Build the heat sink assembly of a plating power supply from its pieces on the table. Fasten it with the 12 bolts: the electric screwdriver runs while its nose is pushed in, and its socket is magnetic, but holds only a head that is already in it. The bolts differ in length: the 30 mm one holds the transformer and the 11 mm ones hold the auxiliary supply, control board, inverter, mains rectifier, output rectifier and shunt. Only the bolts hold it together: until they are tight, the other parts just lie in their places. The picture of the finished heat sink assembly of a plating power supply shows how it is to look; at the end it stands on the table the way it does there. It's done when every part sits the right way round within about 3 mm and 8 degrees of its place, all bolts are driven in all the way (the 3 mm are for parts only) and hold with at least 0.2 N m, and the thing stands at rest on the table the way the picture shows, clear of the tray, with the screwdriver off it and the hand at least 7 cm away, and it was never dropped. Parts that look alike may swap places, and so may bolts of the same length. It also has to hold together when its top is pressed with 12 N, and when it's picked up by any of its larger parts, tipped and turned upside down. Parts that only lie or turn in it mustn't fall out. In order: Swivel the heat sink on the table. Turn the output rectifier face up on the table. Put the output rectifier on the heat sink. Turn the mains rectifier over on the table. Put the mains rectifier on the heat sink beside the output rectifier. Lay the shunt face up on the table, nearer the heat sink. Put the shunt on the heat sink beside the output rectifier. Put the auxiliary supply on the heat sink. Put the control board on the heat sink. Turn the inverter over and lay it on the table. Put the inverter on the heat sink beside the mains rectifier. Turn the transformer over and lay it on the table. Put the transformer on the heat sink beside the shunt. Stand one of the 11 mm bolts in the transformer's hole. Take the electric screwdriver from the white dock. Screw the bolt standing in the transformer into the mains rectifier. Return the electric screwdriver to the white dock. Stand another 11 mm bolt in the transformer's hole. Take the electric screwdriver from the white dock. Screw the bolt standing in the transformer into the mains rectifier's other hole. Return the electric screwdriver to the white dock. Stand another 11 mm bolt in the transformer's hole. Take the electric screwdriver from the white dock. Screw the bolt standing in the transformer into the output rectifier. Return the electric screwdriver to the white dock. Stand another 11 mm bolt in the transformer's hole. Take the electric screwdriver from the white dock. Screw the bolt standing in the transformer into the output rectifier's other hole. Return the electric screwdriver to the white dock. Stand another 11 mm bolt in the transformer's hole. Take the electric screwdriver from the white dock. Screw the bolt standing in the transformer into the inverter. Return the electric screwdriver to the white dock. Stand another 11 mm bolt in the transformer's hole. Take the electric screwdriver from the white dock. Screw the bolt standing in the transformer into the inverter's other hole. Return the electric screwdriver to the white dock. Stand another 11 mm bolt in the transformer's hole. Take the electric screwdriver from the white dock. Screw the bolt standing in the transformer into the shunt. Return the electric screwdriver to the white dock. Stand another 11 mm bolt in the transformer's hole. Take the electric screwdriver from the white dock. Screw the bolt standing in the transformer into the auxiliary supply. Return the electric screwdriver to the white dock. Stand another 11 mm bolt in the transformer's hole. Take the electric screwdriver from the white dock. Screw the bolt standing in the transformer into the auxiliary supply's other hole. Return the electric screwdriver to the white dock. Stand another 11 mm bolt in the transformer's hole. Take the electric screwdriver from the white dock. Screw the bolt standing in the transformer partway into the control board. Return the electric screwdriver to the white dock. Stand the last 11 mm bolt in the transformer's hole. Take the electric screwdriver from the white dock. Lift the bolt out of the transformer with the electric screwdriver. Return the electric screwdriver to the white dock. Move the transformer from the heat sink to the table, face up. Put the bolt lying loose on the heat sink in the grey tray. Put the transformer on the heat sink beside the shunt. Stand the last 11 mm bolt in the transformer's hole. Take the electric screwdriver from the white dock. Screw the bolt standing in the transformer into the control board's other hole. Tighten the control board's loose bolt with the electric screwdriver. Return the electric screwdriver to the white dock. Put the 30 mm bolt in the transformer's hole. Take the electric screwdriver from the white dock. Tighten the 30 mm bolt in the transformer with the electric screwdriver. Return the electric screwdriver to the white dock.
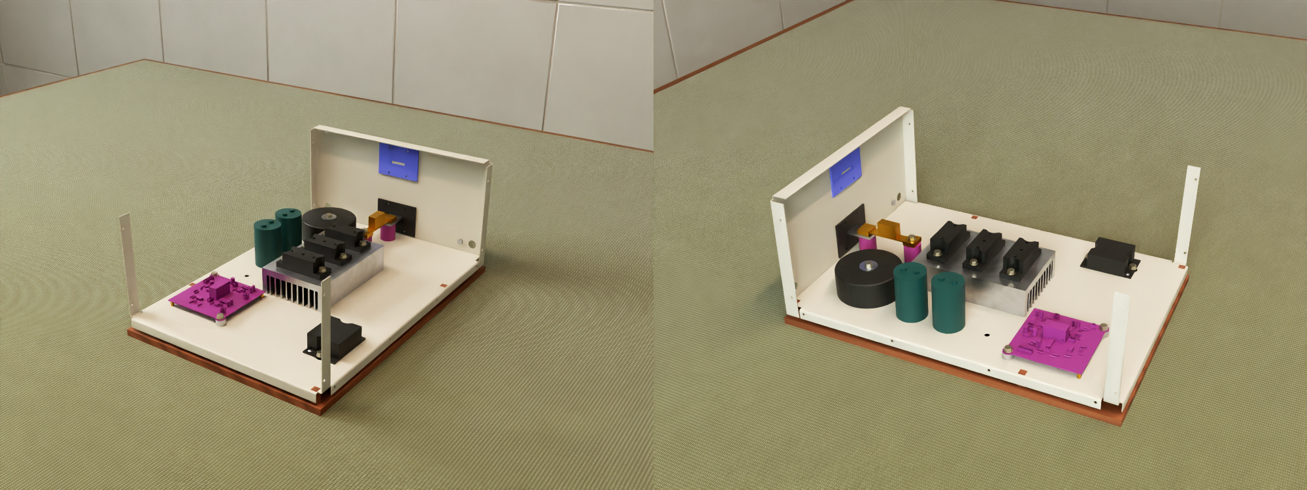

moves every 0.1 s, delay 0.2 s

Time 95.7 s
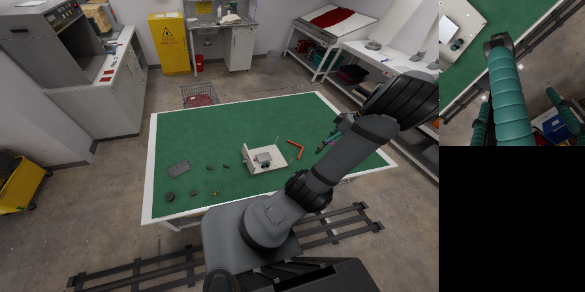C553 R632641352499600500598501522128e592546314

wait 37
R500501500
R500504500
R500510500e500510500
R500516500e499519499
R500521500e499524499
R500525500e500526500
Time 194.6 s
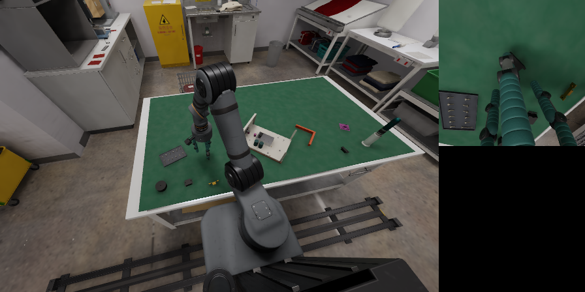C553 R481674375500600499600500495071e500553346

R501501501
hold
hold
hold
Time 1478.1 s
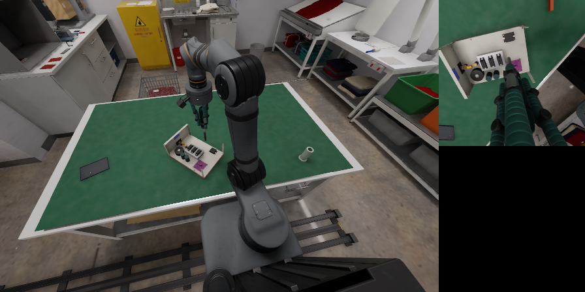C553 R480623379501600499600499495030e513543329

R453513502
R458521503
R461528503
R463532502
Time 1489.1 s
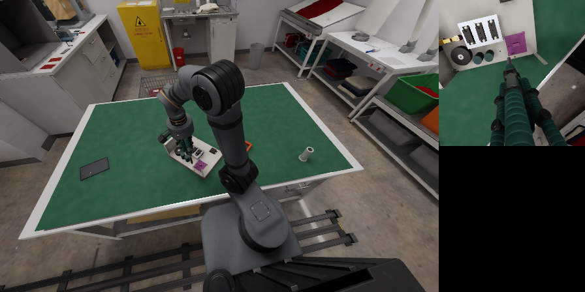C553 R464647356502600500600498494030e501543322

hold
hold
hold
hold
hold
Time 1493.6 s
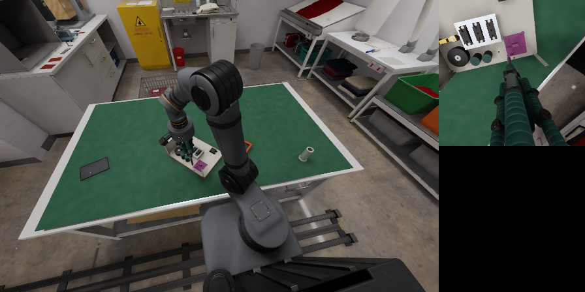C553 R465649355502600500600498494030e500543323

R500502500
R500501500
R500501500
hold
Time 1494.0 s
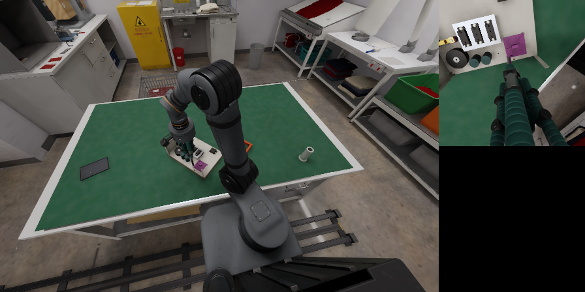C553 R465651356502600500600498494030e500543324

R501501500
hold
R500500500
R500500500
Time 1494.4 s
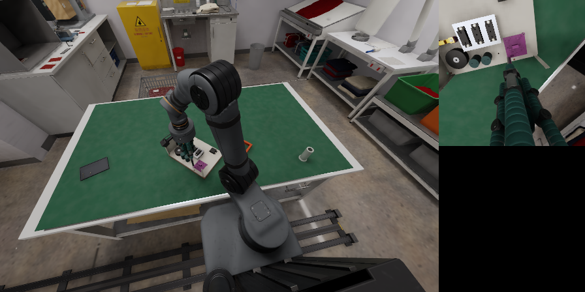C553 R465652356502600500600498494030e499543324

R500501499
hold
R500500500
hold
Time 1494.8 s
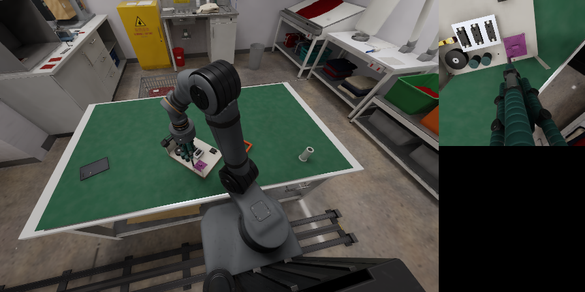C553 R465652356502600500600498494030e499543324

R500499500
hold
hold
hold
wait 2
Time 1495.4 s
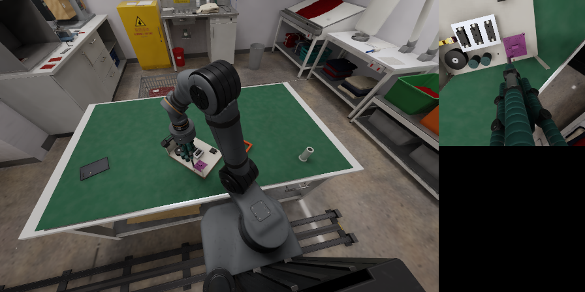C553 R465652356502600500600498494030e499543324

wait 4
R500498500
R499497500
R498497500
hold
hold
hold
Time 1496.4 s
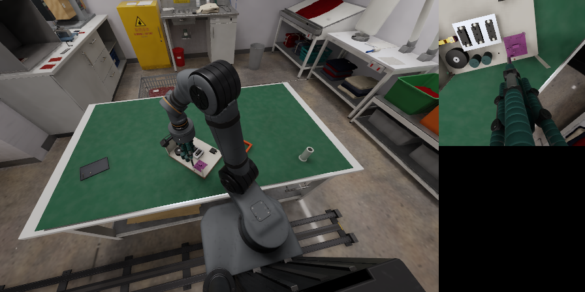C553 R465652356502600500600498494030e499543324

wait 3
R500500500
hold
R500501499
hold
R500500500
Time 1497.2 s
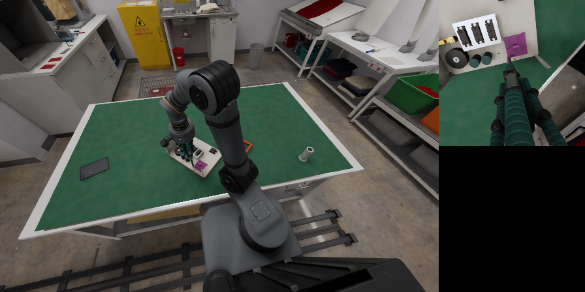C553 R465652356502600500600498494030e499543324

R499500500
hold
R500500500
hold
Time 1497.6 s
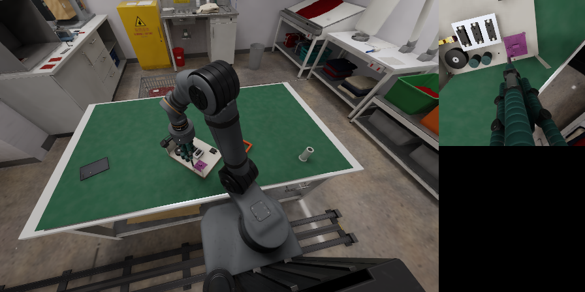C553 R464653356502600500600498494030e499544324

R501501500
hold
R500500500
R500500500
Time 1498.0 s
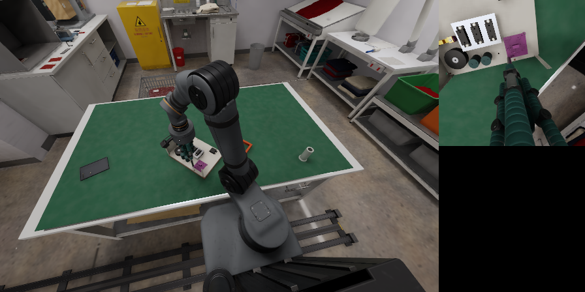C553 R465653356502600500600498494030e498544324

R500501500
hold
R500500500
R500500500
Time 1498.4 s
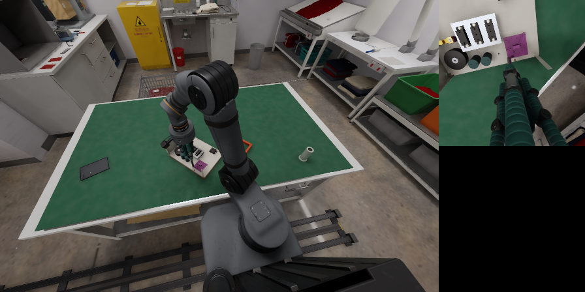C553 R465654356502600500600498494030e498544325

R500501500
hold
R500499500
hold
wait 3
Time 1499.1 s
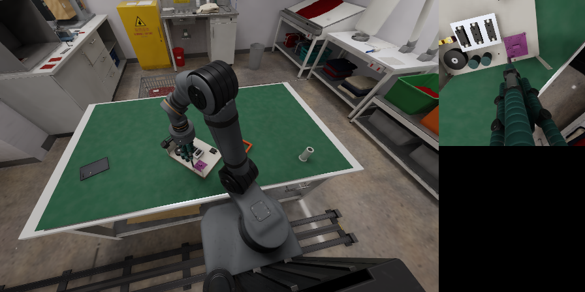C553 R465654356502600500600498494030e498544325

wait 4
R500501500
R500502500
R500503500
R500504500
R500504500
hold
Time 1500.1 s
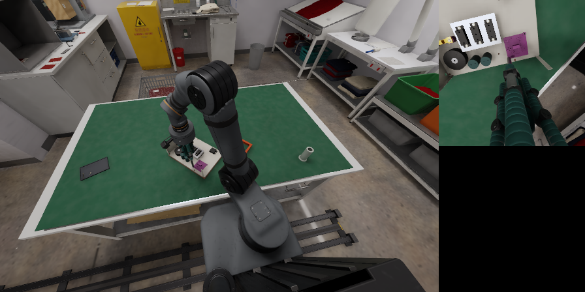C553 R464655356502600500600498494030e498544325

R500503500
hold
hold
hold
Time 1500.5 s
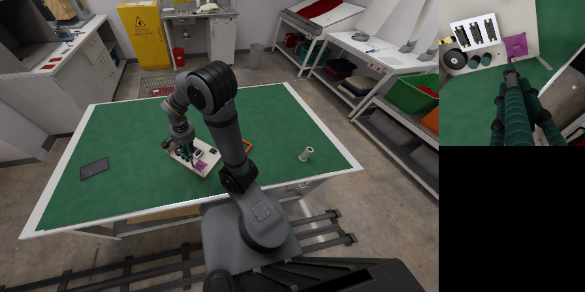C553 R464655356502600500600498494030e497544325

hold
hold
hold
hold
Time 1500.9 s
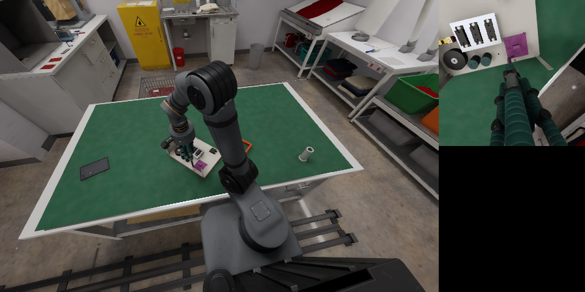C553 R464655356502600500600498494030e497544325

hold
hold
hold
hold
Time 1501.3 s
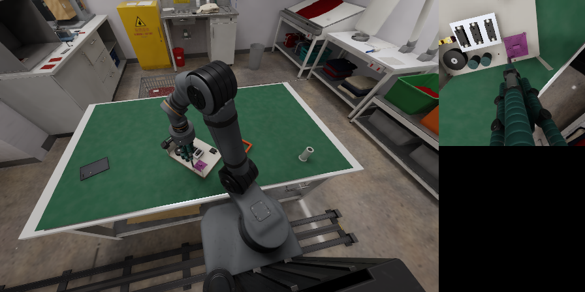C553 R464655356502600500600498494030e497544325

hold
hold
hold
hold
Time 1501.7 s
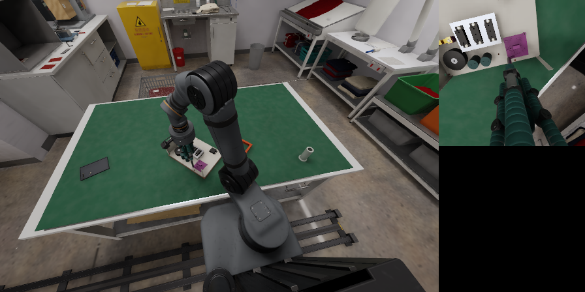C553 R464655356502600500600498494030e497544325

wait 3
R500501500
R500500500
R500497500
R500492500
R500482500
R501473500
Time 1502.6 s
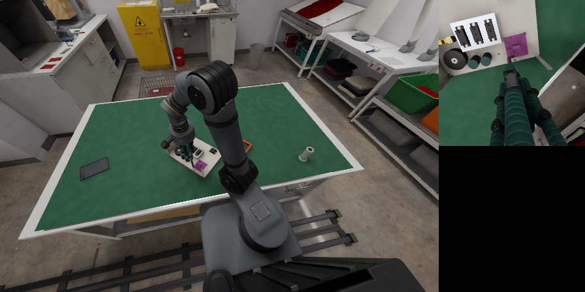C553 R465654355502600500600498494030e498544325

R501465500
R500458500
R506459500
R515465501
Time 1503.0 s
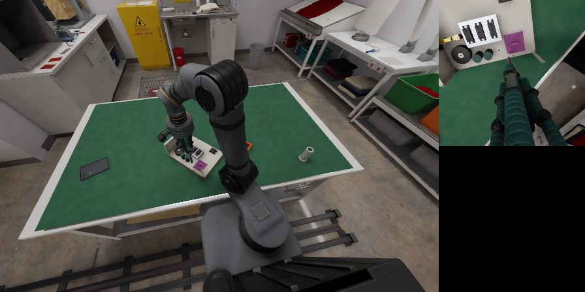C553 R464641356501600500600499494030e502542321

R527475503
R539486505
R547494505
R551498505
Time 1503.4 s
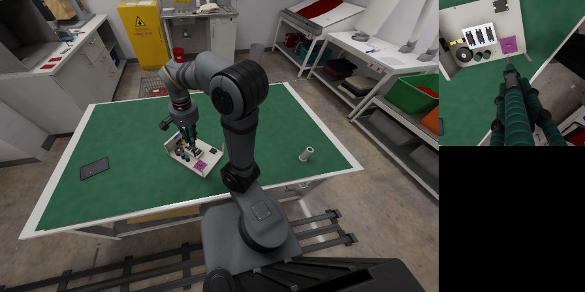C553 R473628356501600500600499495030e511540316

R552500504
R552500505
R551499505
R551499505
